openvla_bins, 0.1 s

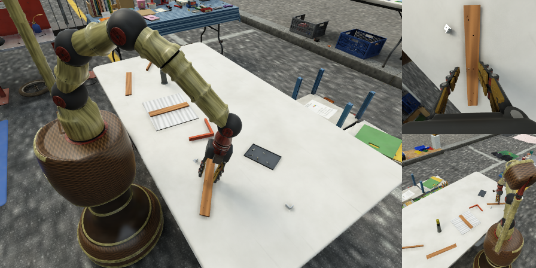R 31 166 950, -23 70 67, 97 23 8, 51. Base. Camera 814, -1 -74 -68

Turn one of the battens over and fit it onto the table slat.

128 129 129 128 128 129 86 128 128 128
